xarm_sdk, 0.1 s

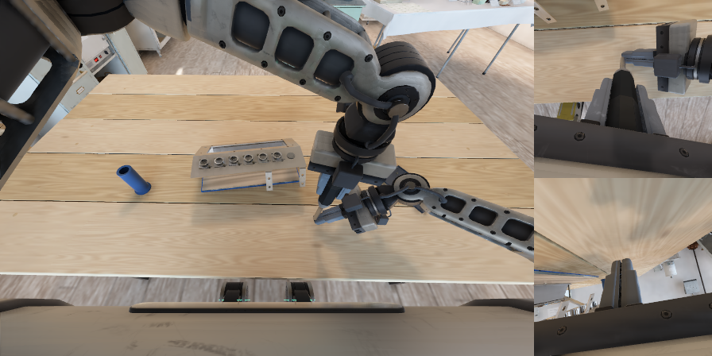R 298 -138 36, -7 80 -60, -100 -9 0, 0. L 297 -125 186, 1 0 -100, -29 -96 0, 28. Base. Head 0 55. Camera 112 0 492, 57 0 -82, 0 -100 0
right.set_servo_cartesian([298.0, -138.4, 36.1, 179.6, 53.3, -85.2])
right.set_gripper_position(1)
left.set_servo_cartesian([297.3, -125.2, 186.1, 179.9, -0.4, -17.0])
left.set_gripper_position(216)
base.move(0.0, 0.0, 0.0)
head.move(0.0, 55.0)

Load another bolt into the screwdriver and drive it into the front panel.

right.set_servo_cartesian([298.0, -138.4, 36.2, 179.6, 53.3, -85.2])
right.set_gripper_position(3)
left.set_servo_cartesian([297.1, -125.2, 187.0, 179.8, -0.2, -16.7])
left.set_gripper_position(2)
